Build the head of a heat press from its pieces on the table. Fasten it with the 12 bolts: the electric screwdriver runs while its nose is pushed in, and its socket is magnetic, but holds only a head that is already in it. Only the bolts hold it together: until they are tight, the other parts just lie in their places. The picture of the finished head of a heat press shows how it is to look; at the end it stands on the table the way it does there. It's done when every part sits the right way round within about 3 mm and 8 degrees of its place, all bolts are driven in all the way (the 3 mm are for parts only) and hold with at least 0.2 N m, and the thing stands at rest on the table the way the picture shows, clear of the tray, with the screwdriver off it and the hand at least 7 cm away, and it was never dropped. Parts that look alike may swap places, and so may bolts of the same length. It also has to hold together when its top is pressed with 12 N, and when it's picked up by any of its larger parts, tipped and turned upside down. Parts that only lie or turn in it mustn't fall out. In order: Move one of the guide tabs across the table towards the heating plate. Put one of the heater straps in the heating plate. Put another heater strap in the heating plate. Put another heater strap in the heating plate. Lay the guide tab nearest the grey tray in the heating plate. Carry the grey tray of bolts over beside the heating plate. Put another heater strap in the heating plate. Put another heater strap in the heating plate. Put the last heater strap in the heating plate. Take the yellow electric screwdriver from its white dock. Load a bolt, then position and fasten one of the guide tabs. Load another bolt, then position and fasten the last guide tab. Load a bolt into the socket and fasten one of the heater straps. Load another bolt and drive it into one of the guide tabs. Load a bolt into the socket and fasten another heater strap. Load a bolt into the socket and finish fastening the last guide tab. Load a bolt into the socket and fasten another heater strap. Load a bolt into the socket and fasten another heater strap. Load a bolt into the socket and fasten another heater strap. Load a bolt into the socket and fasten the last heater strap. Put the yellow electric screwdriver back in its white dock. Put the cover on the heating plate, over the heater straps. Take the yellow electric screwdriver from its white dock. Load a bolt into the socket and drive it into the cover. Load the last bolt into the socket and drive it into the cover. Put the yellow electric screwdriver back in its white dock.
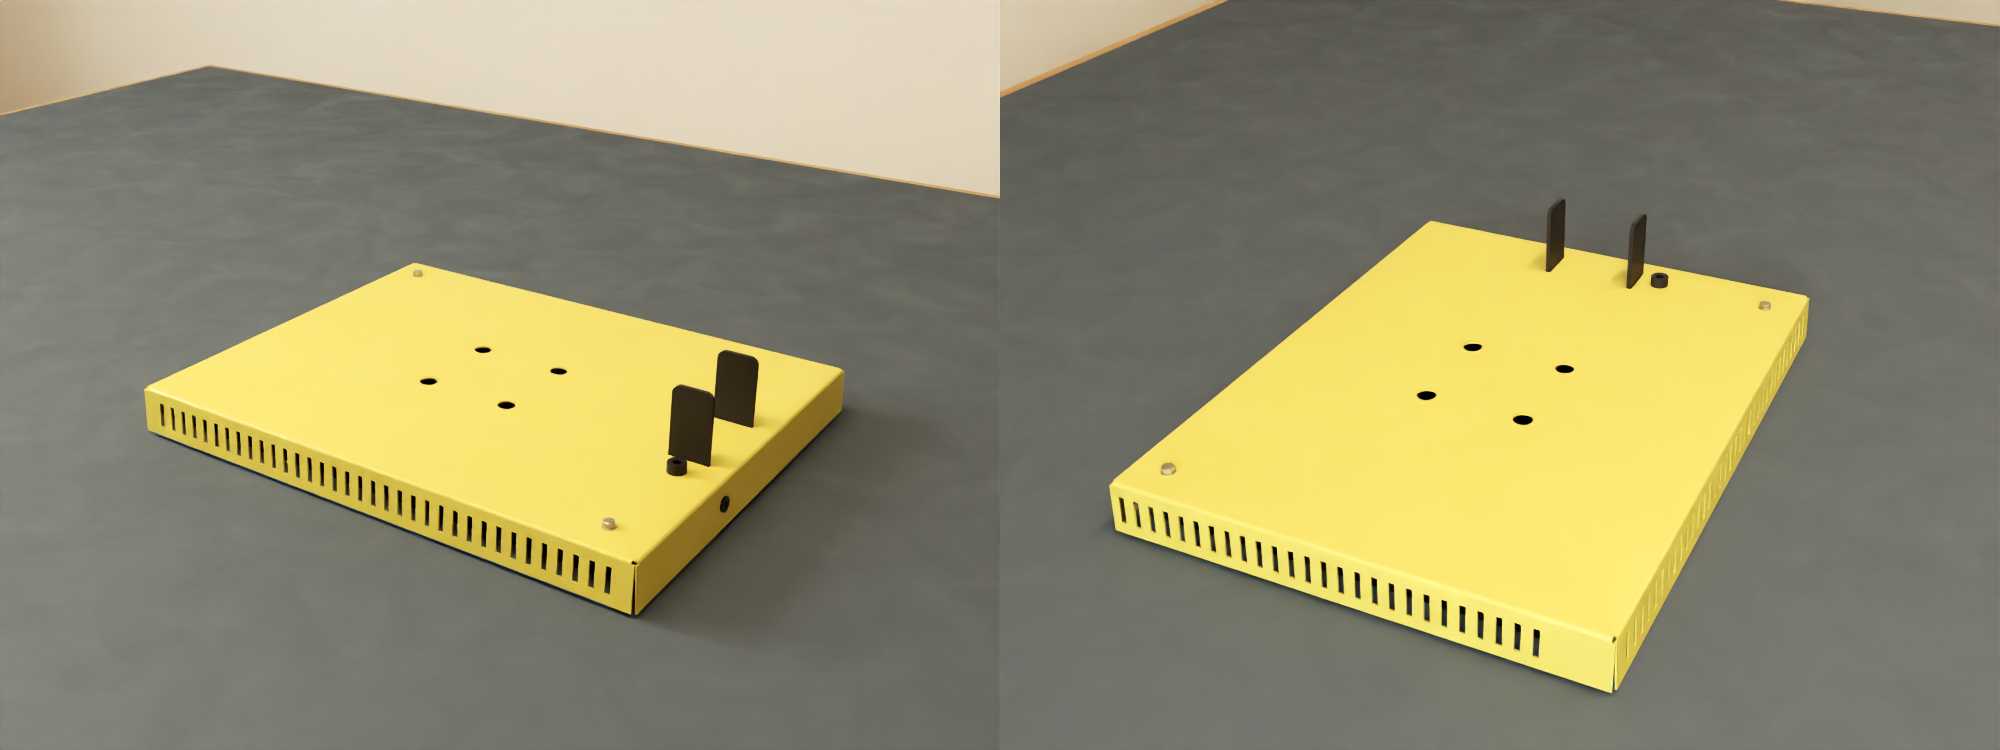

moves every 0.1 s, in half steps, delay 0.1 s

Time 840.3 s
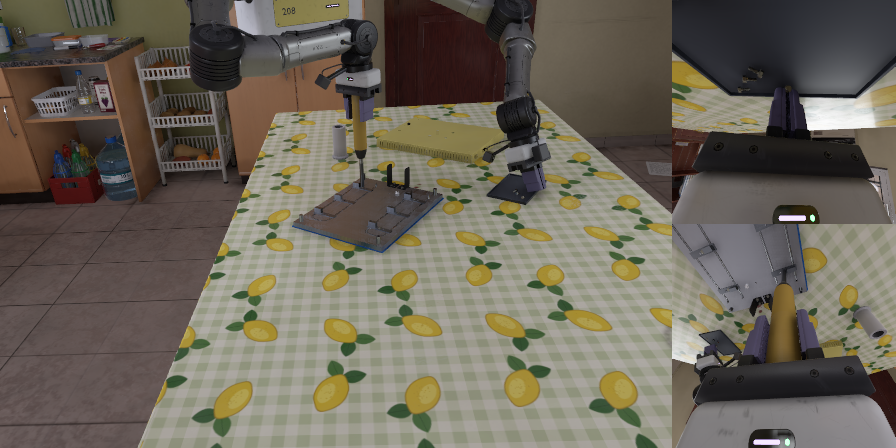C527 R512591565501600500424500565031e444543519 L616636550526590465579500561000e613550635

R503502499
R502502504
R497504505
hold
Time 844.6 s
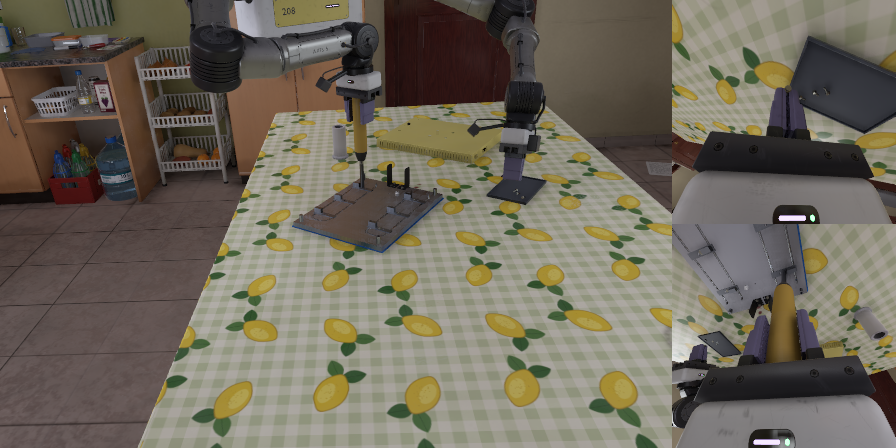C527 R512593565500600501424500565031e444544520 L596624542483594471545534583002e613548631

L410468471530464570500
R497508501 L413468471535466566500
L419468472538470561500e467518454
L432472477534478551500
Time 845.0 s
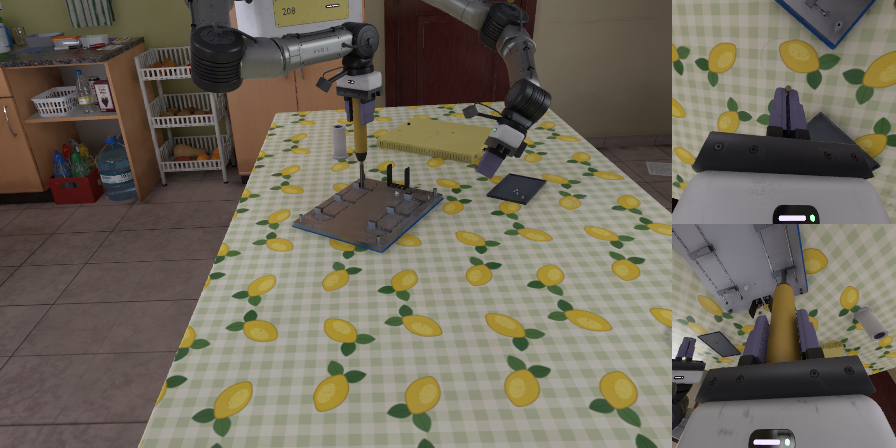C527 R512593565500600500424500565031e445544520 L578618536446581480504526596002e607554623

R499508502 L448478482530484539500
L464486490521490527500
R499510502 L478492494514494515500
L491498499508496507500
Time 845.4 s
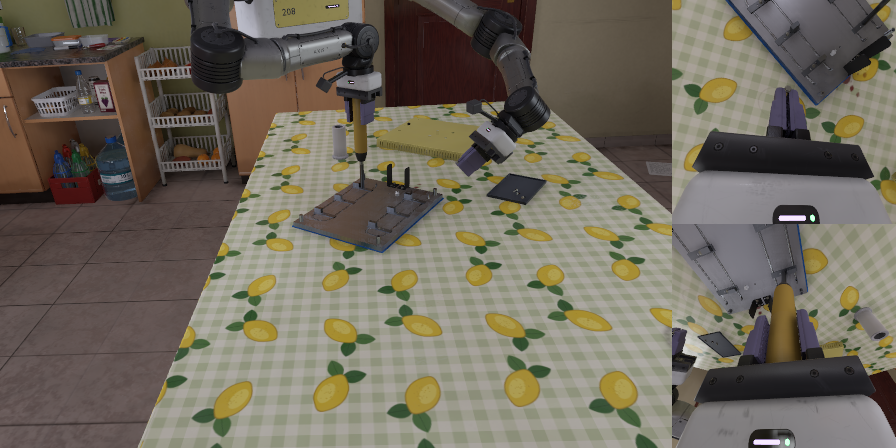C527 R512593565500600500424500565031e445544520 L566613532425565488487503599002e601557616

R497508501 L497500501
hold
hold
R497508501
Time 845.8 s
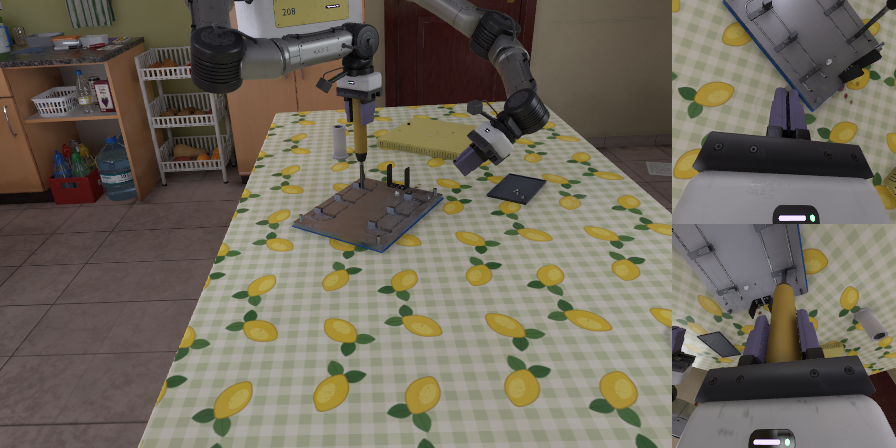C527 R512593565500600500423500564031e445544520 L565613532424564489485499599002e600557615

hold
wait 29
R497506501
R497500501
R499490502
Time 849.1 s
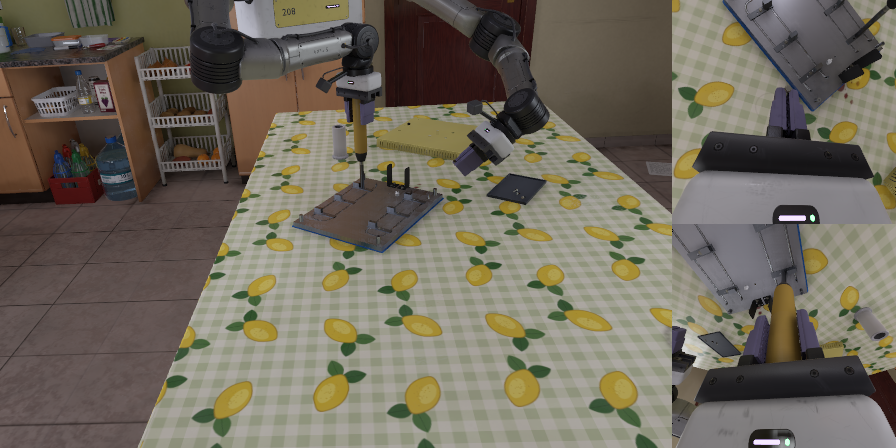C527 R512593565500600500424500565031e444544520 L565613532424564489485499599002e600557615

R499478502
R500468500
R503462499
R510468495
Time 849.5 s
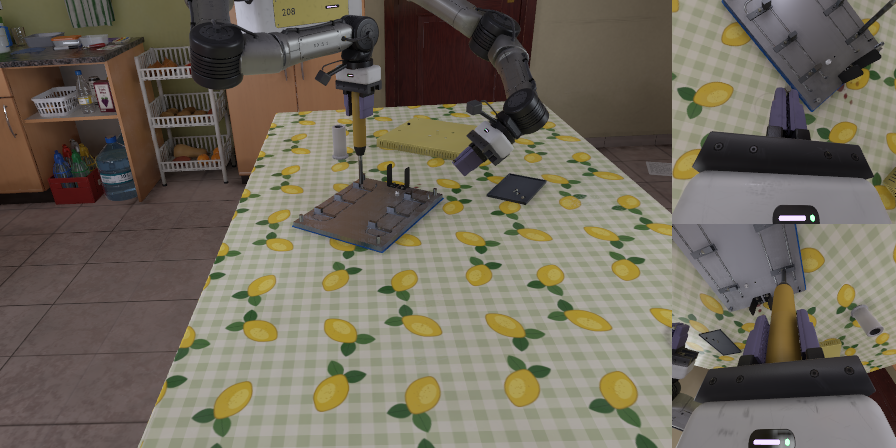C527 R512588565499600501424499565031e445542519 L565613532424564489485499599002e600557615

R522474487
R533474476
R550466465
R563458458
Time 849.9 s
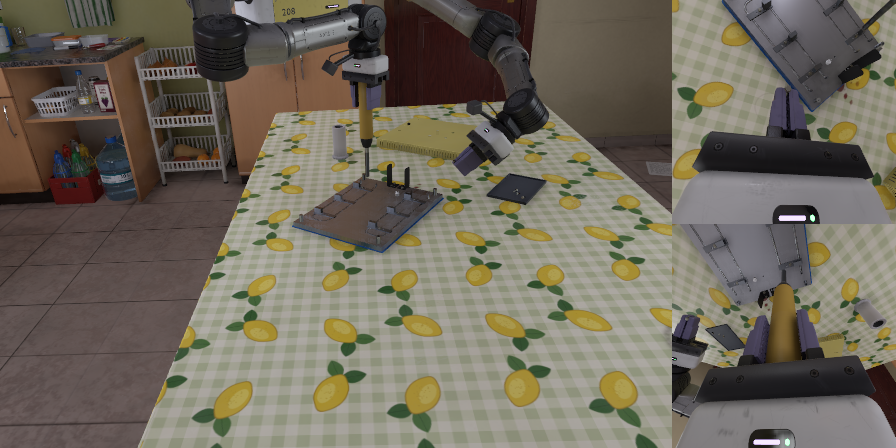C527 R517583562499600501424499565031e448539519 L565613532424564489485499599002e600557615

R574454451499500497500
R579452447
R579450447
R580448448
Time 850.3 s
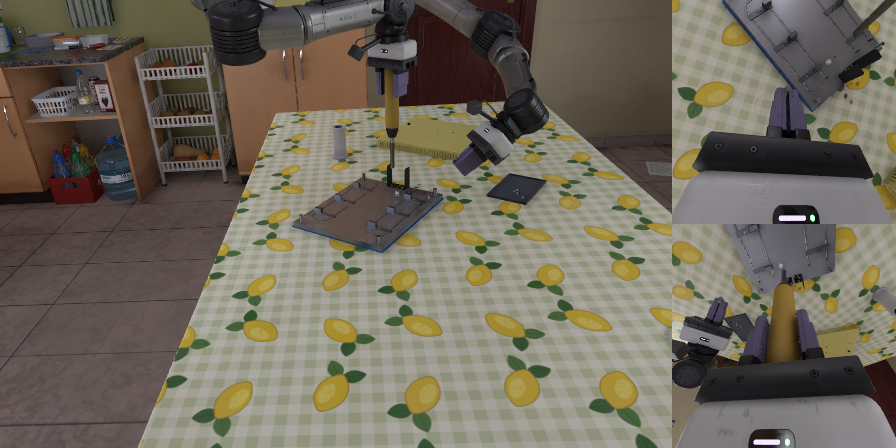C527 R532573551500600501424499565031e456532519 L565613532424564489485499599002e600557615

R580450448
R579452450
R577454451501500498500
R570460454e555464524
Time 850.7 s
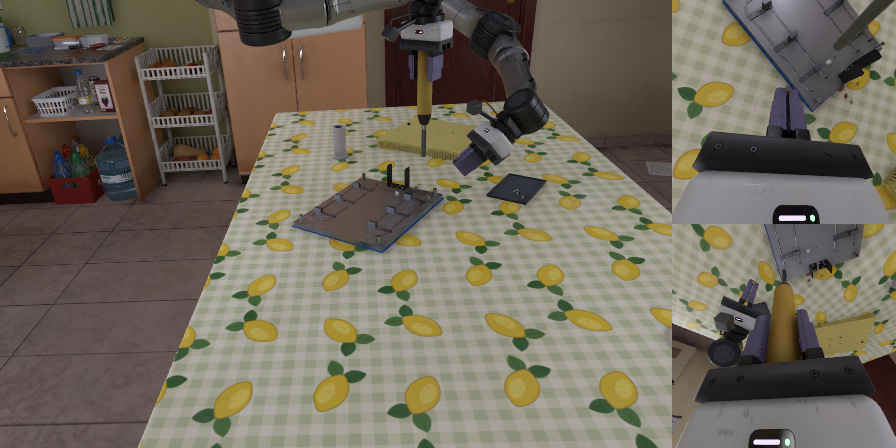C527 R547564542500600501424499565031e468525523 L565613532424564489485499599002e600557615

R560470459
R547484468
R533500480
R519512488
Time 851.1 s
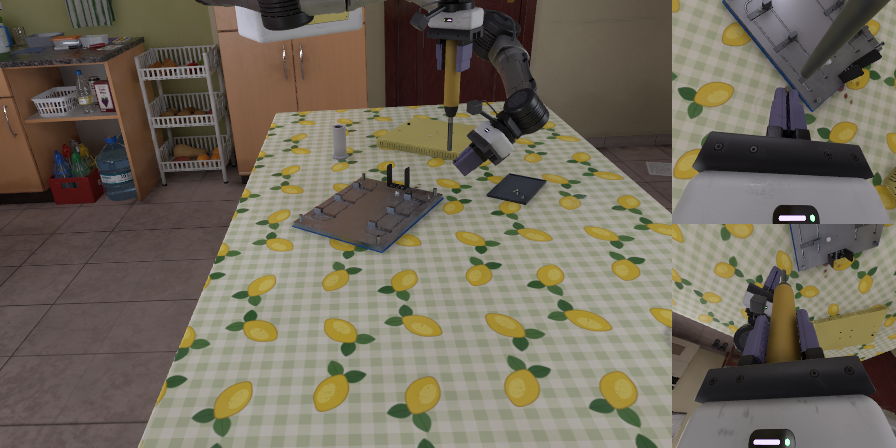C527 R560558533500600502424499565031e479519528 L565613532424564489485499599002e600557615

R509514494
R502510497
hold
hold
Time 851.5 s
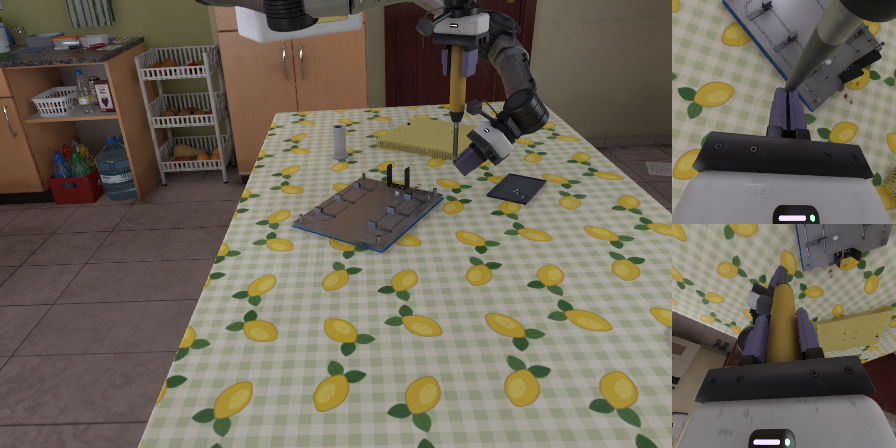C527 R562561532500600501424499565031e481520529 L565613532424564489485499599002e600557615

L501498498
hold
hold
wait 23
R501502498
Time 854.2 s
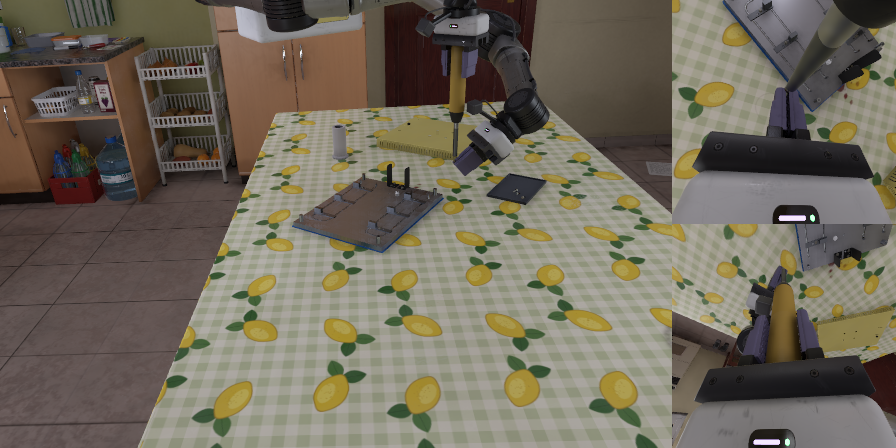C527 R562561532500600501424499565031e481520529 L565612532424564489485499599002e600557615

R499508497
R498510499
R498508499
R499506497 L500500500
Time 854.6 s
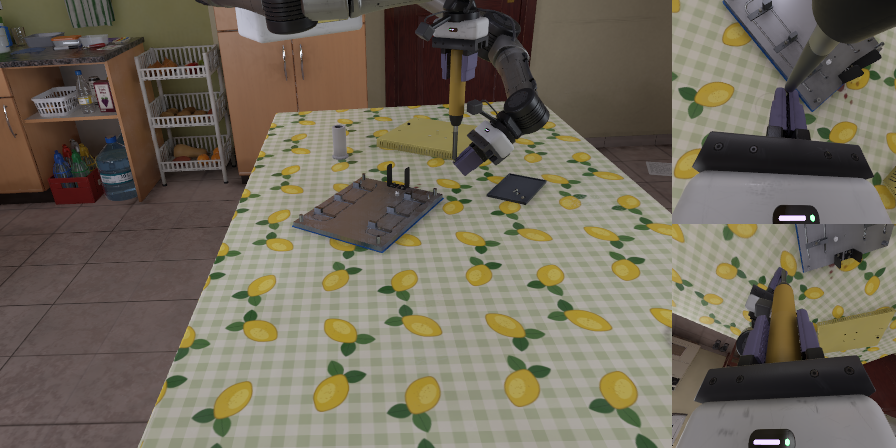C527 R562563532500600501424499565031e481521529 L565612532424564489485499599002e600557615

R501504498
hold
R500500500
hold
L500498500499500502500
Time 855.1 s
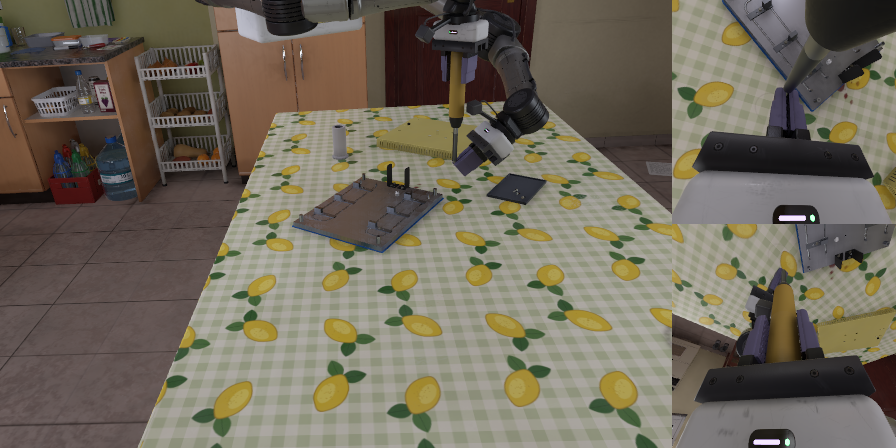C527 R562564532500600501424499565031e481522529 L565613532424564489485499599002e600557615

hold
hold
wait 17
R501500498500494500500
R503500499500484500500
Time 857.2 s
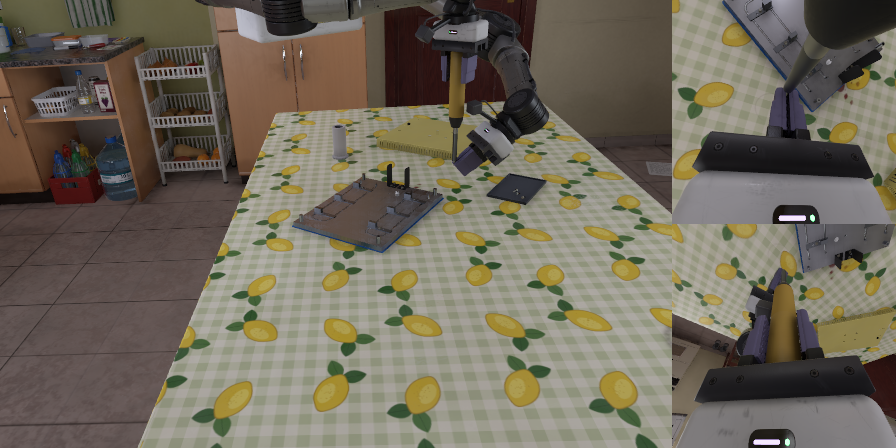C527 R562564532500600502424499565031e480522529 L565613532424563488485500599002e600557615

R502500501498476499500
R502500501498474499500
R500500500500474500500
R501502498500472500500
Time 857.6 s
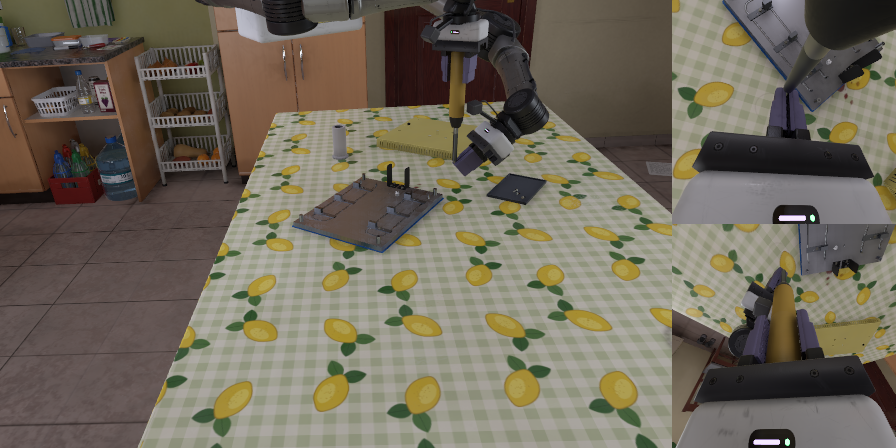C527 R562564532500600501415499553031e481522529 L565613532424563488485500599002e600557615

R500502500498472499500
R500500500498474499500e498494499
R500500500500474500500
R501500498500474500500
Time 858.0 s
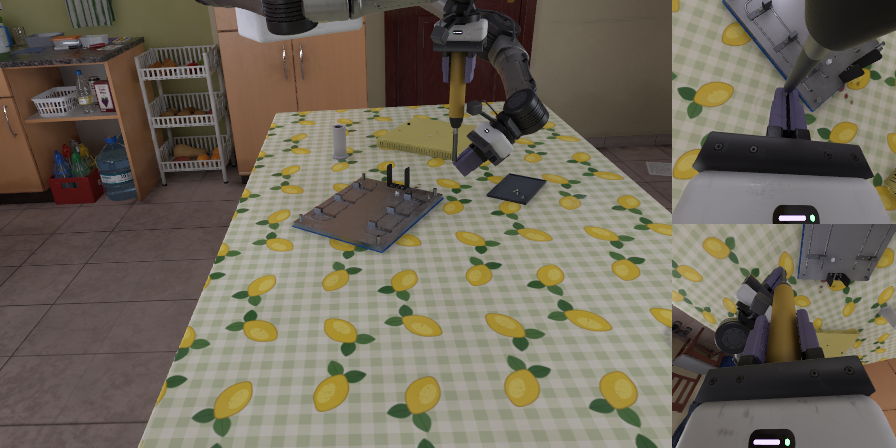C527 R562564532500600501406499535031e481522529 L565613532424563488485500599002e600557615

R500502500500472500500
R500500500500472500500
R500500500500474500500
R501500498500474500500
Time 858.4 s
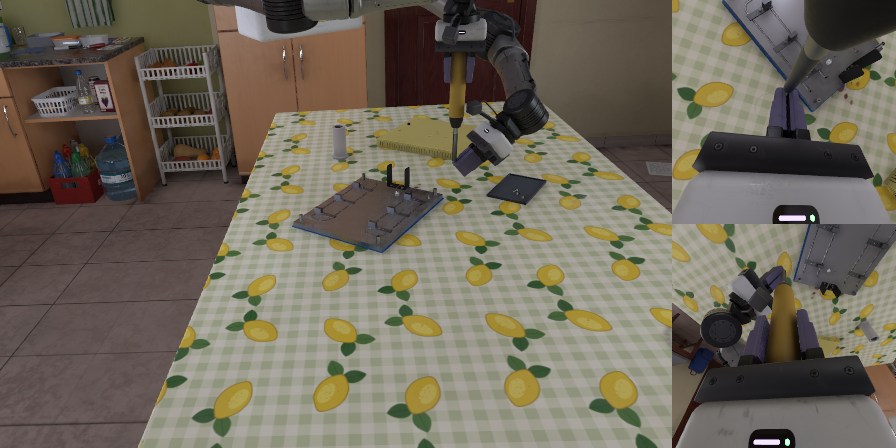C527 R562564532499600501402499518031e481521529 L565613532424563488485500599002e600557615

R501500498498474499500
R499502497498474499500
R498500499500474500500
R498500499500472500500
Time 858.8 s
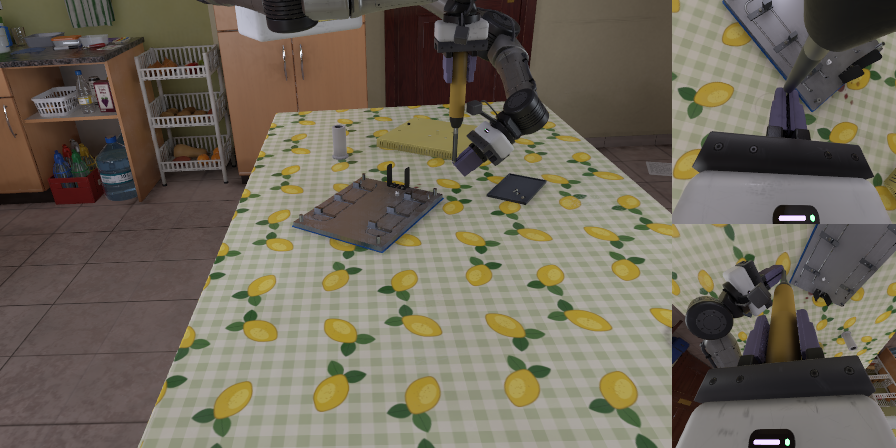C527 R562564531499600501400499497031e481521529 L565613532424563488485500599002e600557615

R500500500498472499500
R501500498500474500500e500492500
R501500498500480500500
R501498498500488500500
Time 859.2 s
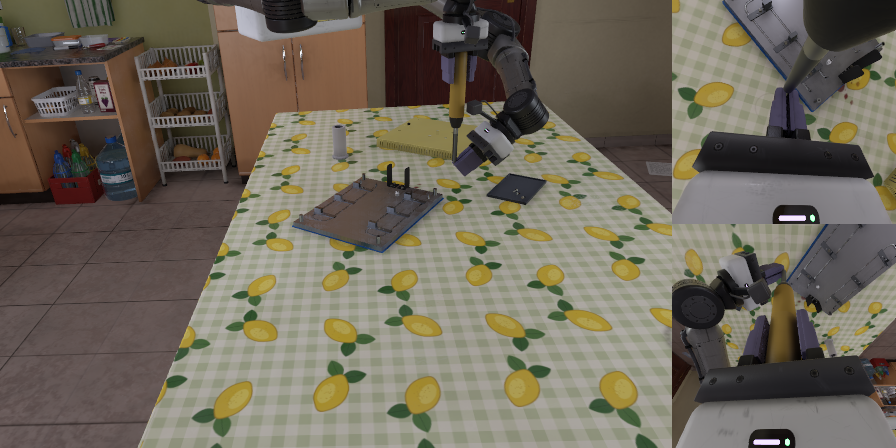C527 R562564531499600501402500480031e481521529 L565613532424563488485500599002e600557615

R500500500
hold
hold
hold
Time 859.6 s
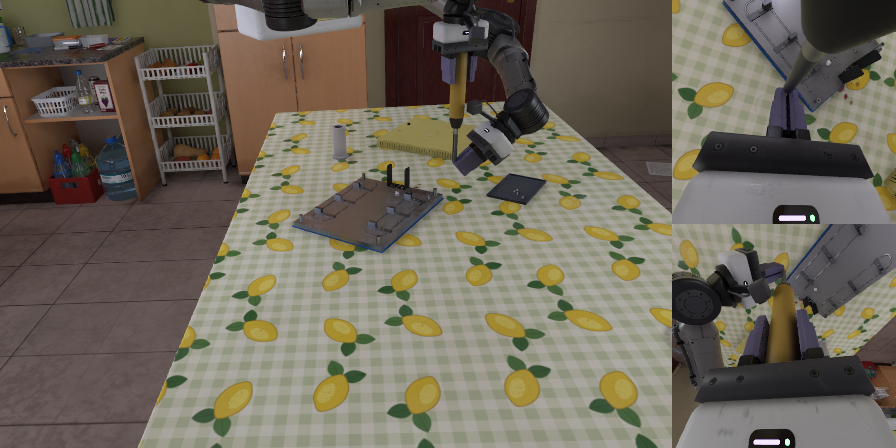C527 R562564531499600501404500472031e481520529 L565613532423563488485500599002e600557615

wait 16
R499498502
R495498504
R501498503
R508500498
R504498498
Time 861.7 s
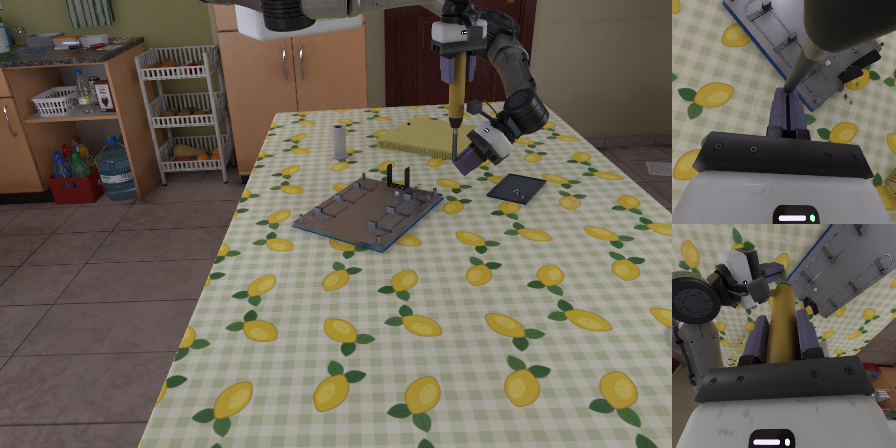C527 R562564532500600501404500472031e480520529 L565612532423563488485500599002e600557615

R494496499
hold
R498498499500502500500
R504498500499510502500
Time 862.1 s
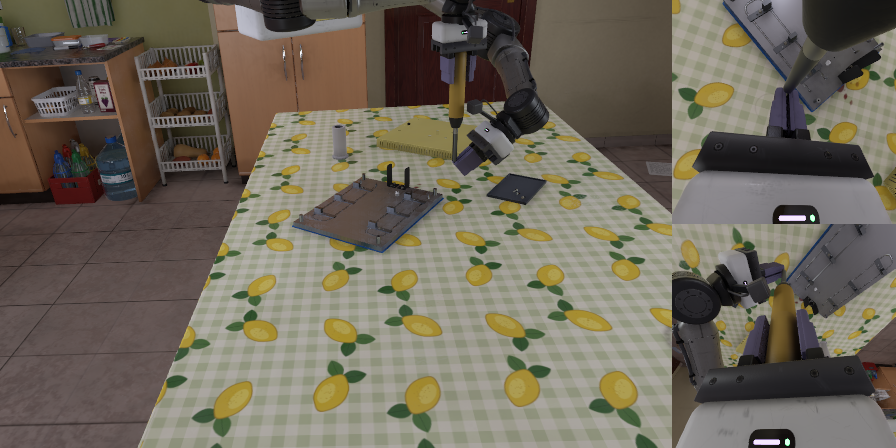C527 R562564531500600501404500472031e480520529 L565612532423563488485500599002e600557615

R506498501499520502500
R503498499500526500500
R498498499500526500500
R500496500500528500500
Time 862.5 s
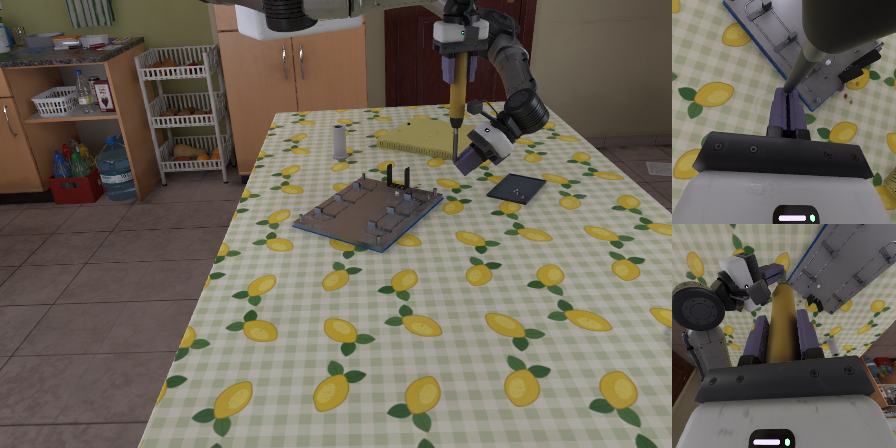C527 R562564532499600501402500482031e481521529 L565612532423563488485500599002e600557615

R501496498500528500500
R503496499500526500500
R500498500500526500500
R502498501500526500500
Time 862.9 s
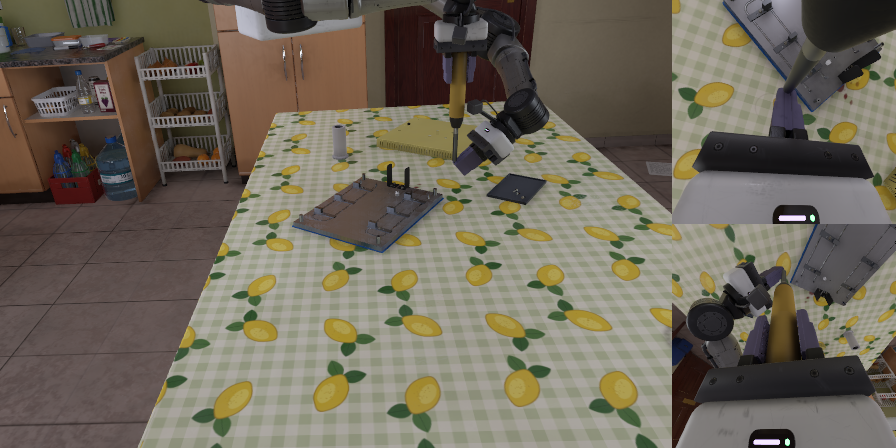C527 R562564531500600501400500504031e481521529 L565612532423563488485500599000e600557615

R500498500500526500500
R503498499500526500500e500496500
R501498498500528500500
R500498500500528500500
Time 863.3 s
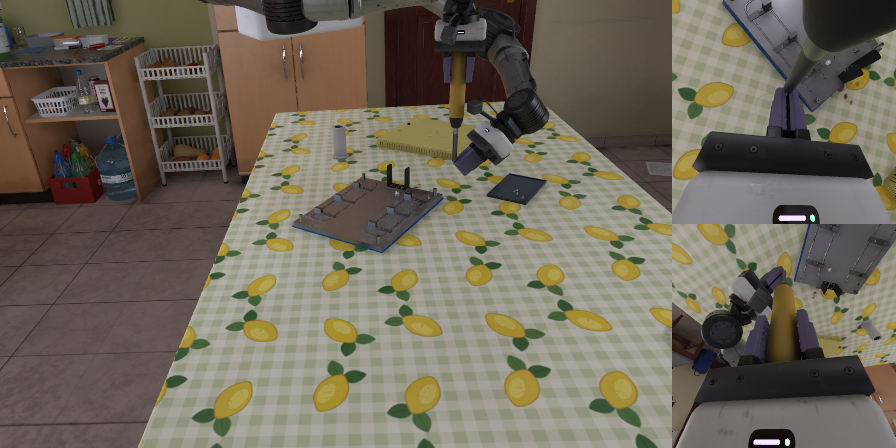C527 R562564532500600501403499523031e481521529 L565613532423563488485500599002e600557615

R500498500498526499500
R500498500500526500500
R500500500500526500500
R500498500501526498500
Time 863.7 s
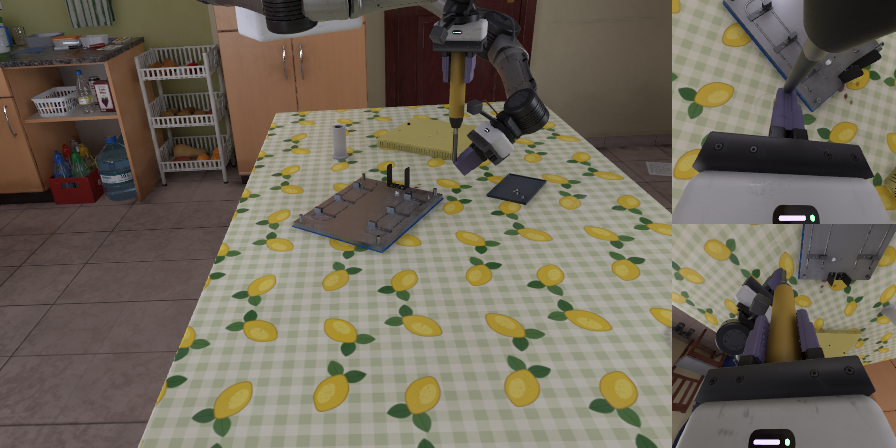C527 R562564532500600501408500539031e481521529 L565612532423563488485500599000e600557615

R503498499501526498500
R503498499500528500500
R502498501500526500500
R500500500501518498500
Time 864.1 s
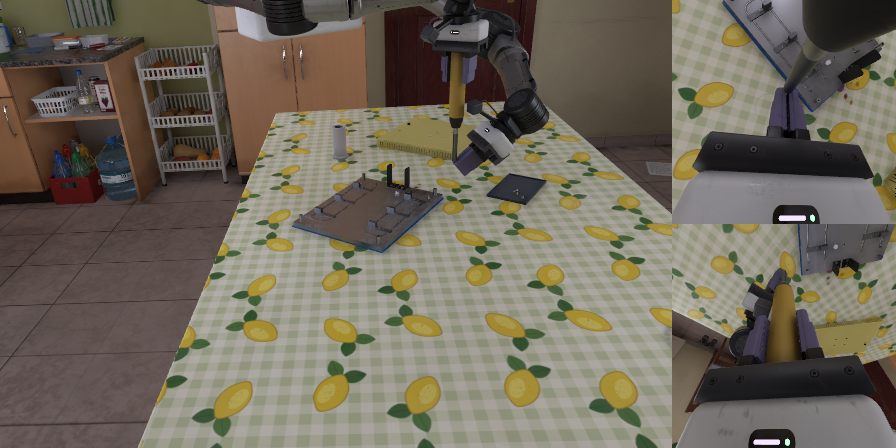C527 R562564532500600501417499556031e481522530 L565612532423563488485500599001e600557615

hold
hold
hold
R502498501
hold
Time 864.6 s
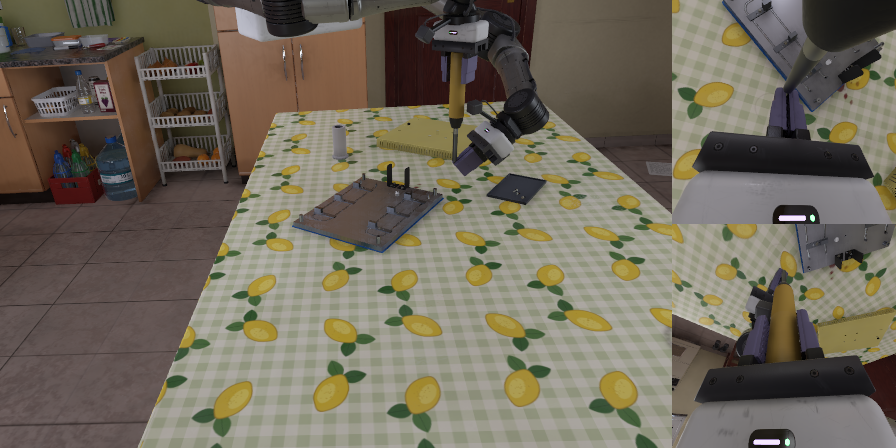C527 R562564532500600501424499565031e481522529 L565613532423563489485500599002e600557615

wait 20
R502498504
R504498505
R499498502
R494500494e492496493
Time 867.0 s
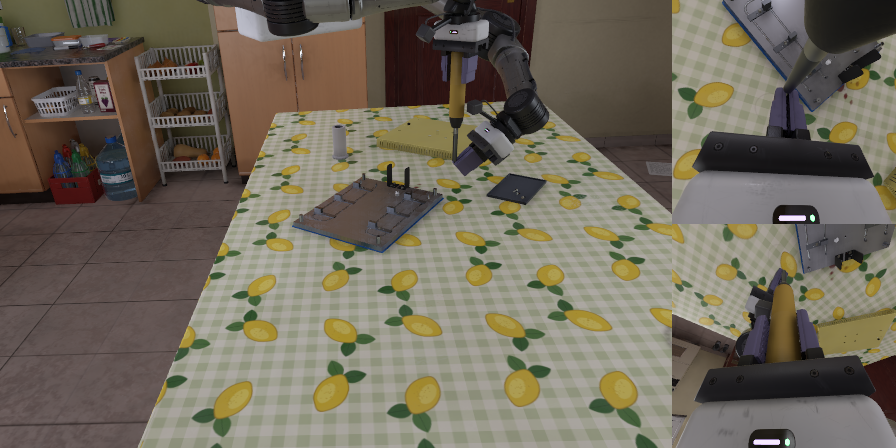C527 R562564532500600500424500565031e481522530 L565612532423563489485500599002e600557615

R496500491
R503500490
R509498501 L503498499
R508498510
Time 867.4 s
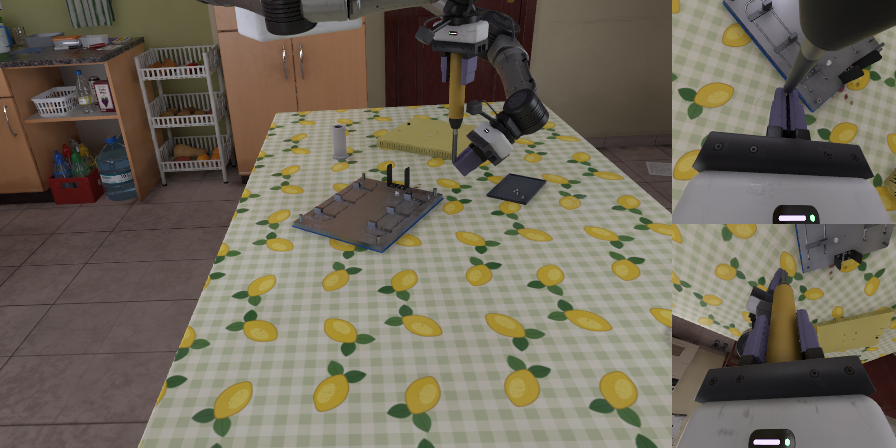C527 R562564531500600503424498564031e480522529 L565613532423563488485500599002e600557615

R501498505
R495498497
R496498491
R502500492
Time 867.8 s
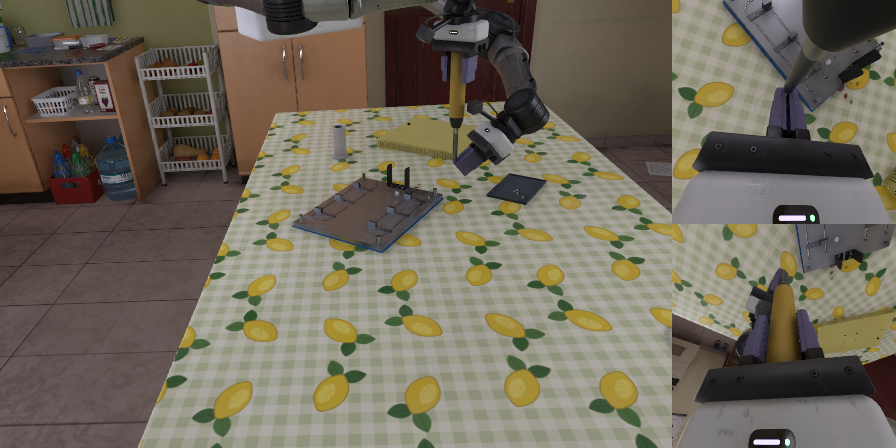C527 R562564532501600502424499564031e481522529 L565612532423563488485500599002e600557615

R506500501
R508500510
R503500507
R496500500
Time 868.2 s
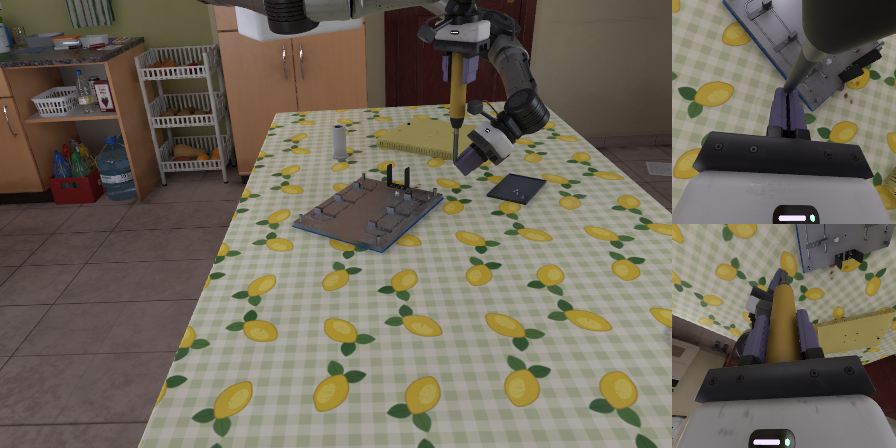C527 R562564532499600501424499565031e481522530 L565613532423563489485500599002e600557615

hold
R499500497501498498500
R502500501500490500500
R502498501500480500500
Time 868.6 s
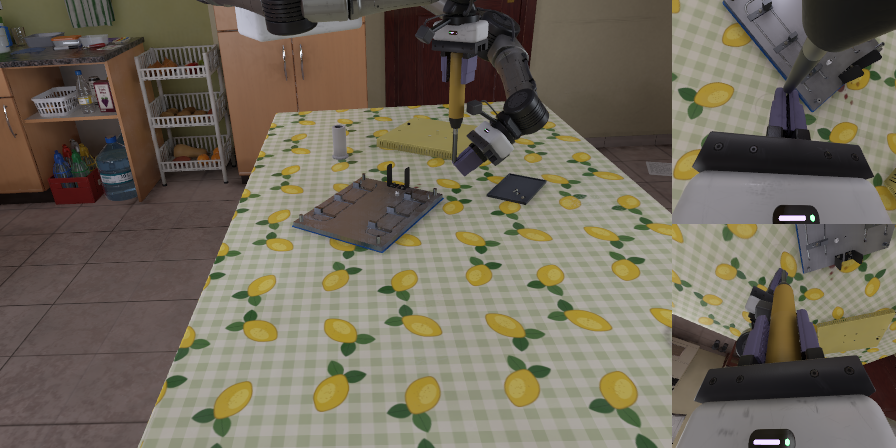C527 R562564532500600501423499564031e481522529 L565613532423563488485500599002e600557615

R500500500501474498500
R498500499501472498500
R500500500500472500500
R500500500500474500500
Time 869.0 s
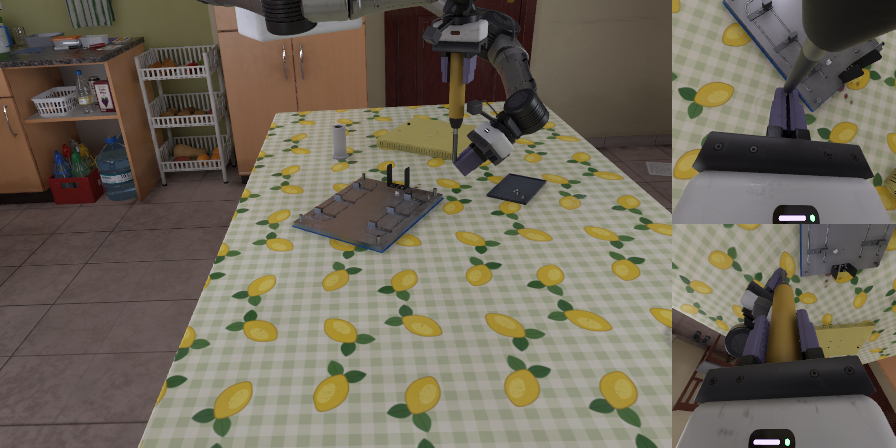C527 R562564532500600501412500548031e480522529 L565613532424563488485500599002e600557615

R500498500500474500500
R500498500500474500500
R500498500500474500500
R500498500500472500500
